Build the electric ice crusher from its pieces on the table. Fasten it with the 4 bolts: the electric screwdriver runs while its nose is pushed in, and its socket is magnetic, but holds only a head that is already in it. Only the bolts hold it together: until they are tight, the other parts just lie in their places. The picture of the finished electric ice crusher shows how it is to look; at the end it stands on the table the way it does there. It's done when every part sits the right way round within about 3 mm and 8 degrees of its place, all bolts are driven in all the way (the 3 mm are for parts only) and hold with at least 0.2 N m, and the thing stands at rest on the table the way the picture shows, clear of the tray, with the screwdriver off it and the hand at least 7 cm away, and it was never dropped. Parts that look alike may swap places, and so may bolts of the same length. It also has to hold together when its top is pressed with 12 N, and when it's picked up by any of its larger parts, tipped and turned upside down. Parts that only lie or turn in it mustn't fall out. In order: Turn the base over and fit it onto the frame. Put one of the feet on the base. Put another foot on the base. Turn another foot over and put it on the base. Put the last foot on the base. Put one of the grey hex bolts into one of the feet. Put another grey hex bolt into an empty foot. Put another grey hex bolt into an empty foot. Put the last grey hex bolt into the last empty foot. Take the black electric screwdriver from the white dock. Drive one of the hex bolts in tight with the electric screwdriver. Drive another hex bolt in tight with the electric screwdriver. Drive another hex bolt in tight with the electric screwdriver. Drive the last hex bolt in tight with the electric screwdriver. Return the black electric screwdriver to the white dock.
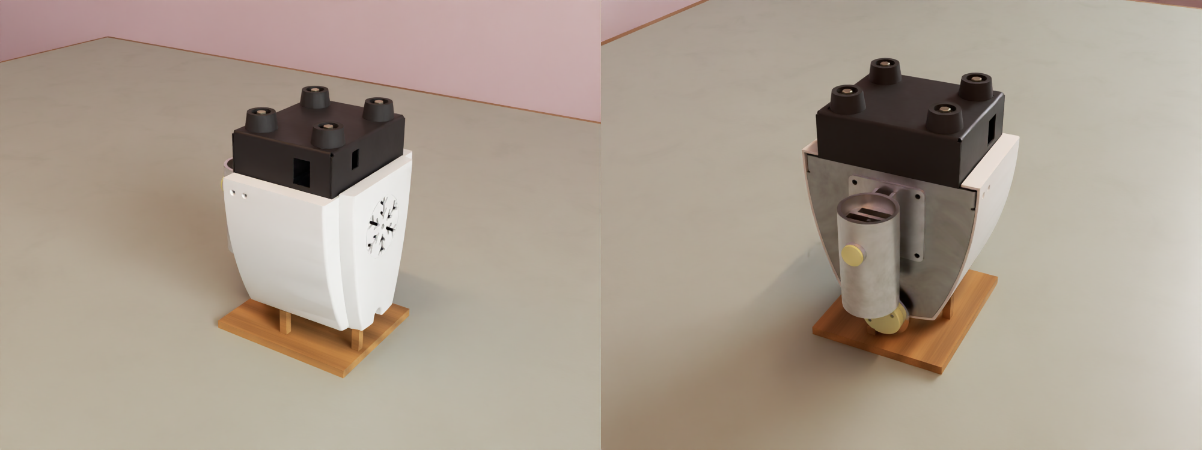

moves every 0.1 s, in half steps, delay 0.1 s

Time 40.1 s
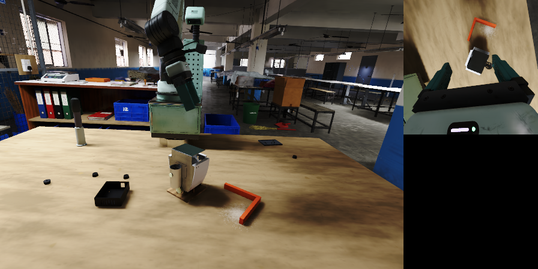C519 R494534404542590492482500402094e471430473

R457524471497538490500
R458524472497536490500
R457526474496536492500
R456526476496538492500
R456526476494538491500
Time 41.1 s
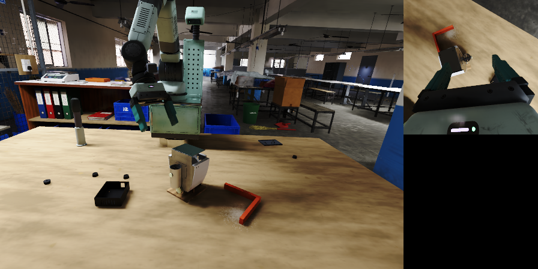C519 R470548392538581455424500435094e460435465

R442536485492538494500
R442540485492538494500
R439544485492540497500
R438546483492538497500
R438550483490538497500
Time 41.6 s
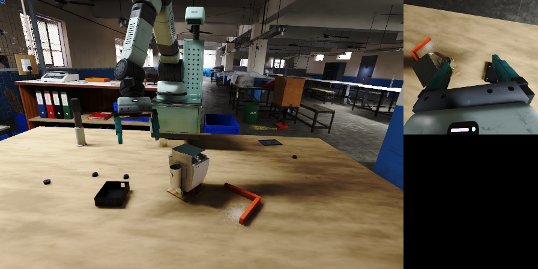C519 R454559388523576439406500465094e457442457

R437554484490536497500
R435564487491532499500
R435574490493528500500
R447578494494522501500
R462570497496514499500
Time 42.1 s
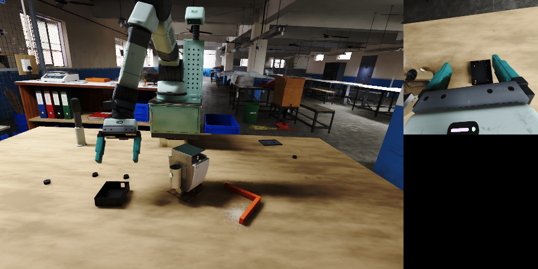C519 R438576385506572430400500491094e458458442

R476556500
R486538499
R496522499
R500508500500502500500
hold
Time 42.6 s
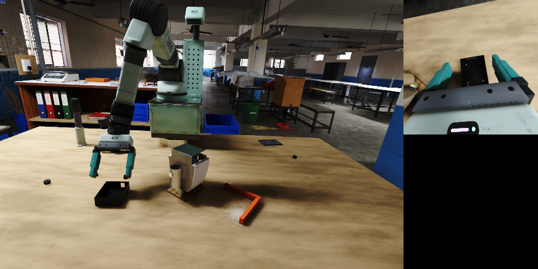C519 R435585384504571429400500494094e456467437

R500500500
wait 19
R500502500
R500506500
R500512500
R500522500
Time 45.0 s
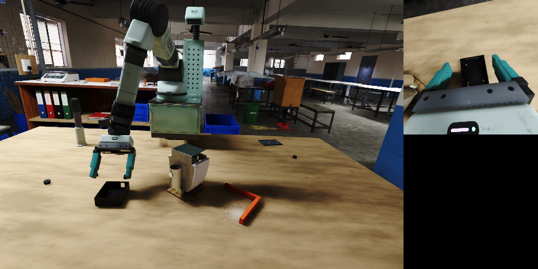C519 R435586384504571429400500495094e456468436

R499532502
R497536500500500503500
R500538500500500503497
R500532500
R500528500500500500496
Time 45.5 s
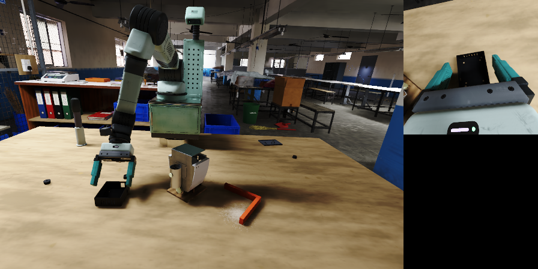C519 R434595384503571430400499495094e456476432

R500520500500500500506
R500514500500500500492
R500506500500500500492
R500502500
R500500500498500499492
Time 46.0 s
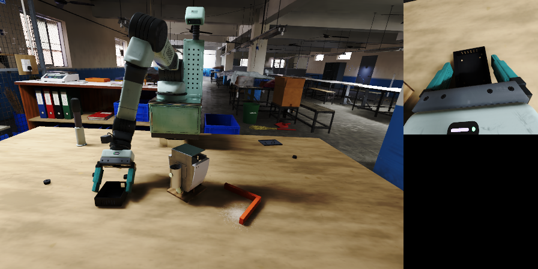C519 R434599385503571430400499495089e456479431

R500500500500500500492
hold
R500500500500500500492
hold
R500500500500500500492
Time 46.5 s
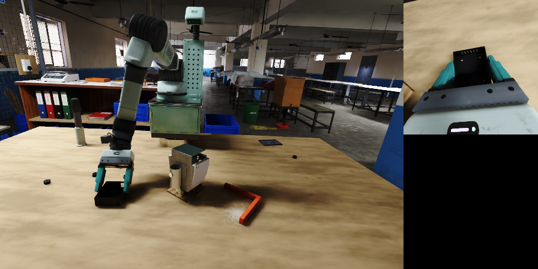C519 R434599385503571430400499495075e456479431

hold
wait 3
Re486496502
hold
hold
hold
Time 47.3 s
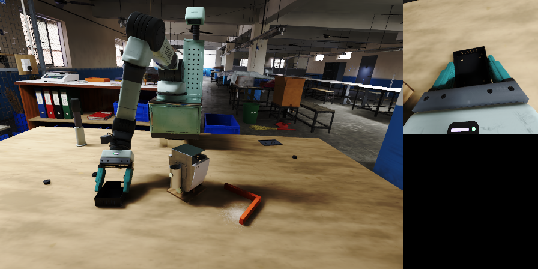C519 R434599385503571430400500495074e454479432

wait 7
R500498500
R501494498504498501500
R502488497510496500500
R502484497519496501500
R504484498526492502500
R504486498530488502500
R503486500532484503500
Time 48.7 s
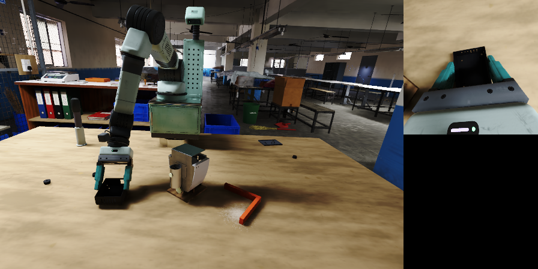C519 R435596384505579439400500491074e453472434

R502490504534480505500
R503498510531480505500e364488545
R499494502521484505500
R494486491509490504500e350528554
R494488491508492503500
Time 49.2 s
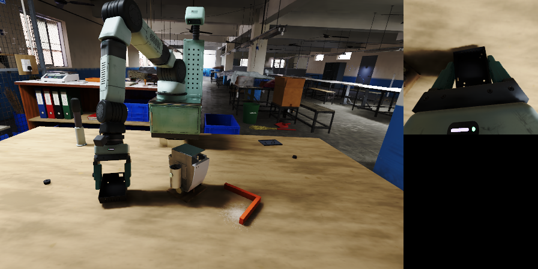C519 R436594384509593464403499475074e421469446

R500494497509490501500
R506496499512486501500
R504496501518480506500
R504494501523476509500
R506494502525472510500
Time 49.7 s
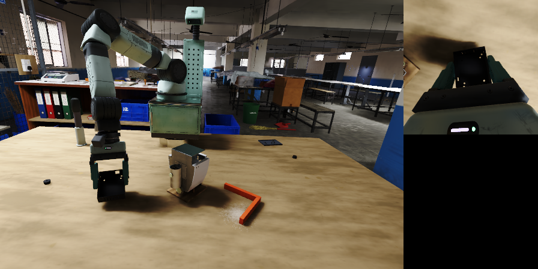C519 R435592384509597476407499463074e408478451

R506494502525472510500
R505496504523472512500
R504496501521472512500
R504498501519470514500
R503498502520472517500
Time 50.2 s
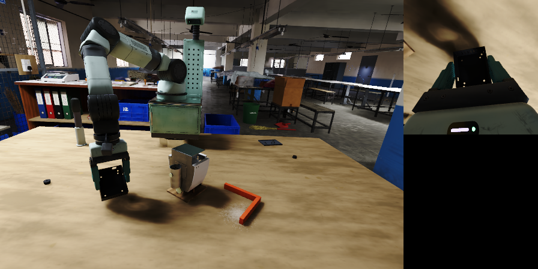C519 R436591384501600498420500440074e412484445

R503498502519472518500
R502500501519472518500
R503502502518470520500
R503502502516472522500
R503502502516474522500
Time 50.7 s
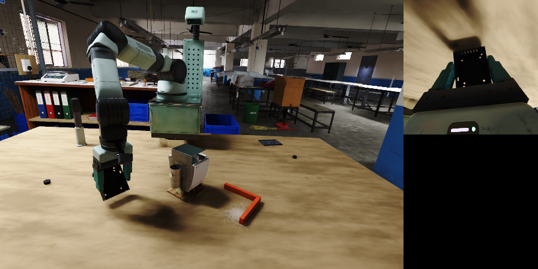C519 R437591385483598513439500421074e422487438

R502502504515474523500
R503502502514474525500
R502502501514476525500
R502506501514478528500
R500508503513480529500
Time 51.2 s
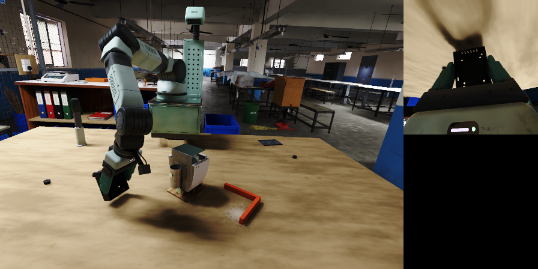C519 R438592385459589519458500409074e435490432

R500512503512482531500
R496512502511486530500
R499512502508490526500
R500510500508494520500
R500506500503498512500
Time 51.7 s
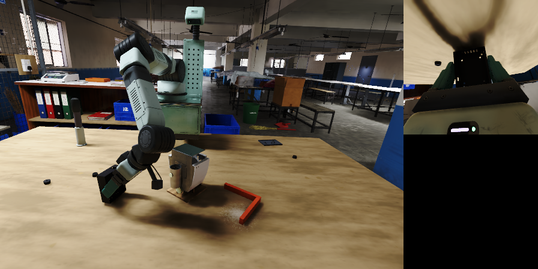C519 R437595386436574520471501404074e448498428

R497504500501500506500
R497502500500500503500
hold
R502500501
hold
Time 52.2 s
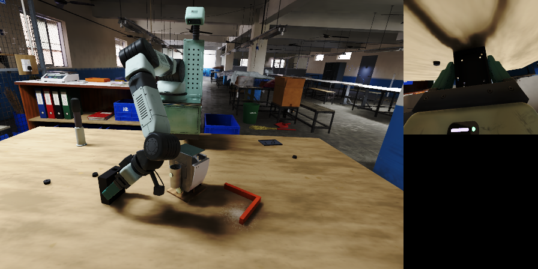C519 R437596386433571521471501404074e449499427

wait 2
R500500500
R500502500
hold
R500502500
R500502500
R500504500
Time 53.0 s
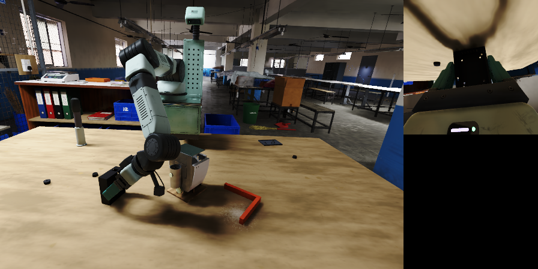C519 R437596386433571521471501404074e449500427

hold
hold
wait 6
Re507496500
hold
hold
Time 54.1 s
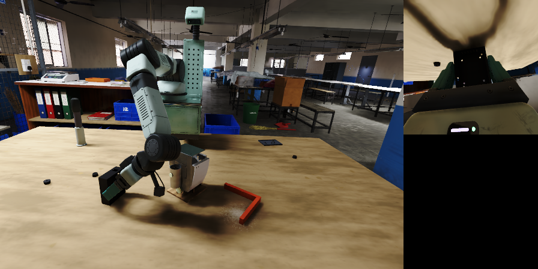C519 R437596386432570521471500404074e450499427

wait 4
R500502500500498500520
hold
R500502500501500498500
hold
hold
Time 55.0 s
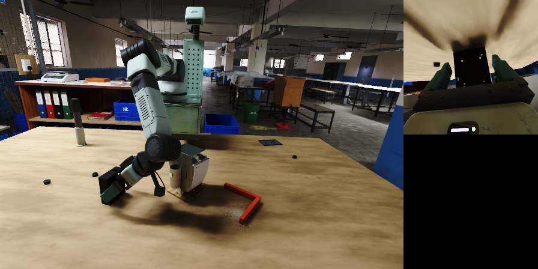C519 R437597386432571521471501404094e450499427

R500500500
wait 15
R500500500498500496500
R499498502496500492500
R497494500495500484500
R500494500492500474500
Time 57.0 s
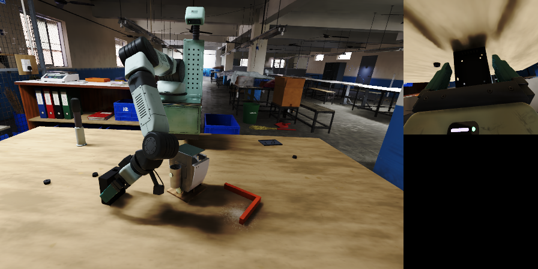C519 R437596386437575519471500404094e447496428

R497494500489500467500
R498492503489500465500
R496490502490500463500
R496490499488500462500
R494492498488500462500
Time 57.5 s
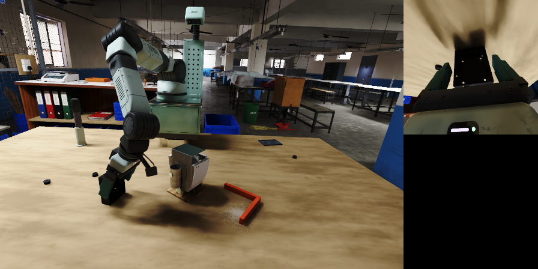C519 R436594386460591512471500404094e434488433

R494496501488502462500
R494498501490502463500
R495498504490500463500
R493498503488500462500
R493500503488500462500
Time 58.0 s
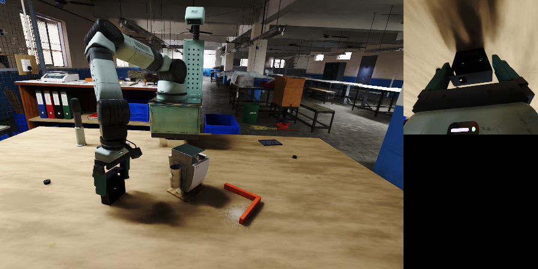C519 R435593387496600501471500404094e411485446

R496502502488500462500
R497504500490500463500
R494504501489500465500
R494504501487500463500
R495504504488500462500
